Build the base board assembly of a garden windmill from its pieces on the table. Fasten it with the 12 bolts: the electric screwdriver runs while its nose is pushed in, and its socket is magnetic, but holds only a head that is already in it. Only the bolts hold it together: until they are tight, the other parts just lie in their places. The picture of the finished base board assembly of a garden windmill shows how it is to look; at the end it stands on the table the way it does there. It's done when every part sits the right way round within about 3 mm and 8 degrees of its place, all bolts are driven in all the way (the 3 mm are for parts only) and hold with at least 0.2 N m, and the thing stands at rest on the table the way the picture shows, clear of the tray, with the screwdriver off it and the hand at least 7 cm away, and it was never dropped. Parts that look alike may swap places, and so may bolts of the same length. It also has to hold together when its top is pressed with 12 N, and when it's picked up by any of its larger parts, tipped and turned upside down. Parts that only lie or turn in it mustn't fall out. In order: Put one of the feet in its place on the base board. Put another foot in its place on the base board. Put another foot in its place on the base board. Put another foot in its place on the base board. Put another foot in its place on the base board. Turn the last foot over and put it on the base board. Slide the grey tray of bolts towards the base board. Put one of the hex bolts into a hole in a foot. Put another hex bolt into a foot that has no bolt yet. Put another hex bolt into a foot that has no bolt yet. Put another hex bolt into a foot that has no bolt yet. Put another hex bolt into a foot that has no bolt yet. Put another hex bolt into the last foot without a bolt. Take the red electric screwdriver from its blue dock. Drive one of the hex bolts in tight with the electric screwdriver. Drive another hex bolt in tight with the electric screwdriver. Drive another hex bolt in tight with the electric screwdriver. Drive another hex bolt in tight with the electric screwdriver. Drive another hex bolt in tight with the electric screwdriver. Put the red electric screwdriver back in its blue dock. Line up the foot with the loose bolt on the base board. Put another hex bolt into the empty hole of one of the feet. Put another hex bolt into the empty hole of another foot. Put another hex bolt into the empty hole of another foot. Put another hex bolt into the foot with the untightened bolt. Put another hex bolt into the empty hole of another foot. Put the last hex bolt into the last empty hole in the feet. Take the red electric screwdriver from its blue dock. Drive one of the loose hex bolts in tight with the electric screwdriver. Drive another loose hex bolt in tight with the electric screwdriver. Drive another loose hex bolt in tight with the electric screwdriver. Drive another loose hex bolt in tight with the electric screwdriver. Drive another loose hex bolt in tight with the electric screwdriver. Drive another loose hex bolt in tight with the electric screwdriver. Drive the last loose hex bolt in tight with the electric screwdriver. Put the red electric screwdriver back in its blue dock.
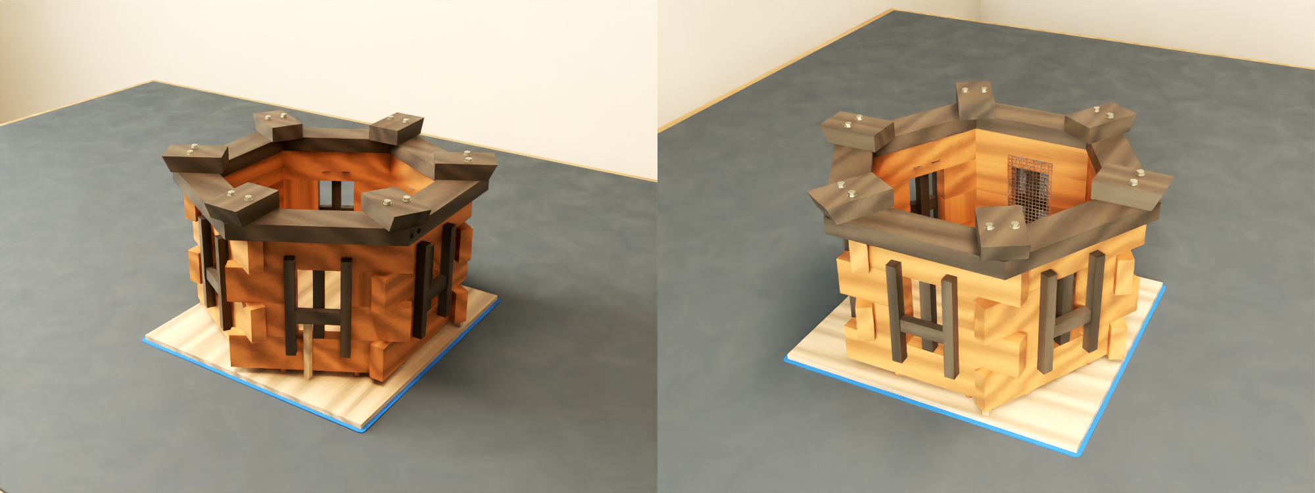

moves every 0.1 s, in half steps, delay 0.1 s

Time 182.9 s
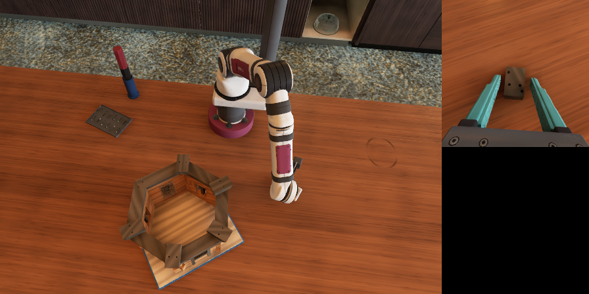C558 R556735354529585543583499444052

R500500503534500478500
R500500503531502478500
R501500501528502480500
R501500501524500484500
